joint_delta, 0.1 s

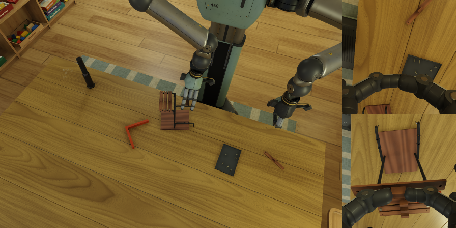R joints 105 8 -116 111 -73 3 170, 439 -57 233, 8 -17 -98, 94 35 1, 13, tips 0 -17 129, 23 78 145, 0 14 129, -23 78 145. L joints 105 63 -112 116 -80 2 -29, 454 345 264, 0 0 -100, 99 17 0, 0, tips 0 7 128, 23 -81 144, 0 -4 130, -23 -80 144. Torso joints 835. Base. Camera 1106 123 1143, -50 -20 -85, -37 93 0

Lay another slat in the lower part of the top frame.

R493497496495503494498487t500504498i500500500m500493497r500500500 L500500500500500499500500t500499499i500500500m500504497r500499500 B500500500
